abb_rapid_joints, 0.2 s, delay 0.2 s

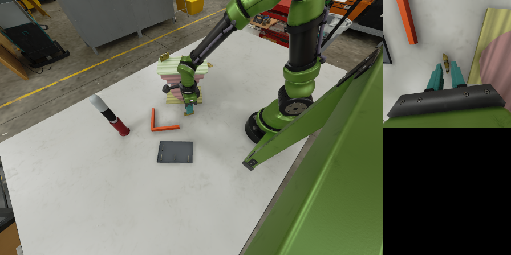R joints -29 24 1 117 -12 45 138, 319 181 805, 0 0 -100, 87 -49 0, 22. Camera 28 452 1291, 36 -36 -86, -71 -71 0
MoveAbsJ [-28.8,24.1,0.9,117.3,-12.1,45.1,137.5], vmax, fine, tool0;
g_MoveTo 22.4;

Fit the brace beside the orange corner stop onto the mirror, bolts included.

MoveAbsJ [-29.0,24.5,0.9,117.4,-11.9,44.4,137.9], vmax, fine, tool0;
